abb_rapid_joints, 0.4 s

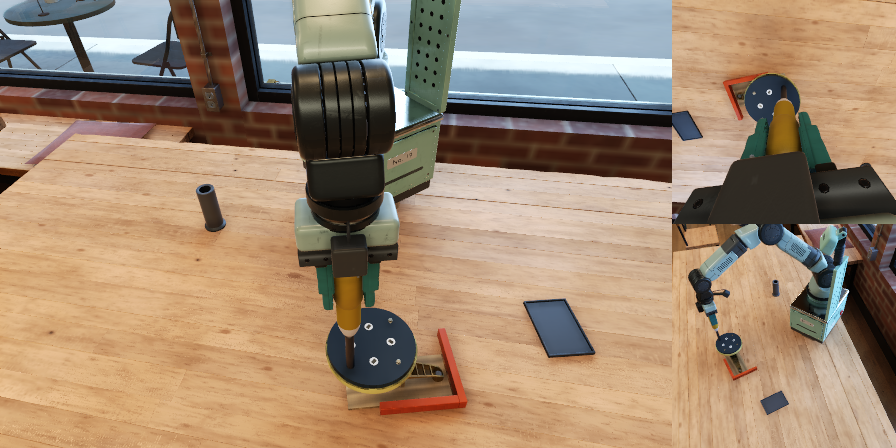R joints -45 40 15 82 -11 60 2, 326 420 282, -1 -1 -100, 87 -50 0, 35. Camera 496 680 667, -39 -63 -67, -83 55 -4
MoveAbsJ [-44.5,40.0,15.2,81.8,-11.1,59.9,1.8], vmax, fine, tool0;
g_MoveTo 34.6;

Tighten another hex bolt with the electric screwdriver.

MoveAbsJ [-44.5,40.3,15.1,82.3,-11.2,59.0,1.8], vmax, fine, tool0;
g_MoveTo 0.0;
